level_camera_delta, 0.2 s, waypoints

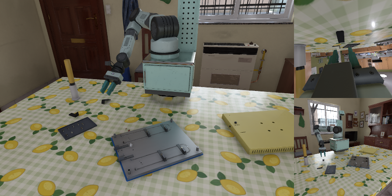R -247 459 966, -42 57 -71, 88 5 -48, 34. Camera 1282, -2 46 89, 100 4 0

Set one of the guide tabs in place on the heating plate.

R503514513491507500500
